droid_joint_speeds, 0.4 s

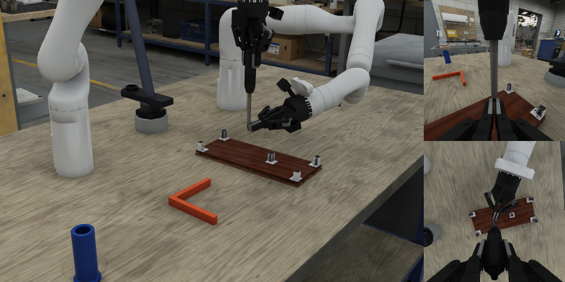R joints 28 25 -34 86 14 73 15, 347 20 274, 0 1 -100, 98 -21 0, 28. L joints -31 86 -60 102 -5 48 118, 359 41 88, -48 -84 -26, -87 50 0, 2. Camera 1074 -1027 571, -58 72 -38, 77 63 1

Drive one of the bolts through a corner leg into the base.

[-0.02, 0.00, 0.00, 0.01, 0.00, 0.00, 0.02, 1.00, 0.00, 0.00, 0.00, 0.00, 0.00, 0.00, 0.00, 0.97]
